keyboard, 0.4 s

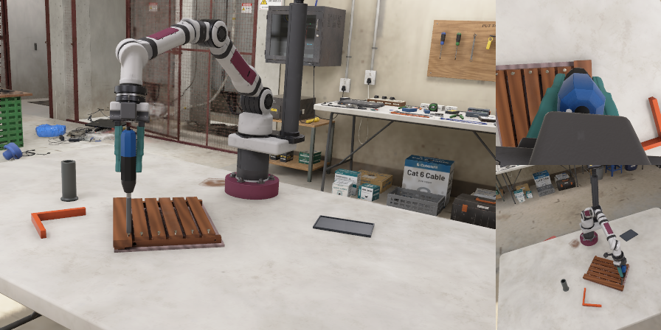R -243 280 1083, 3 96 -26, -99 0 -11, 31. Camera 468, 1 24 97, 100 -5 0

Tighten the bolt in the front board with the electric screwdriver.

> a1 f5 s2 x10
